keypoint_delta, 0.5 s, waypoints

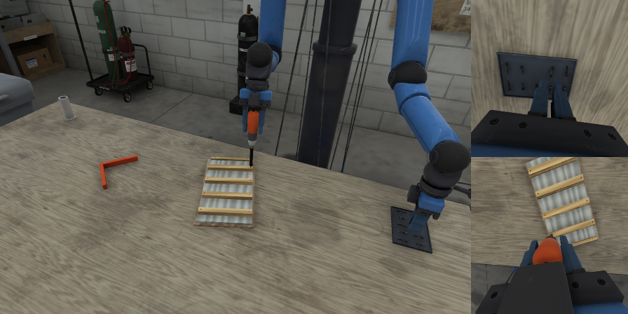R 57 484 839, -7 95 -31, -98 -1 20, 39. L 492 620 564, 1 100 0, -44 1 -90, 12. Base. Camera 665, 0 58 82, 100 -1 0

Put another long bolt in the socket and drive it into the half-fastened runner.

R498508501463499507538501492 L508520496 B500500500
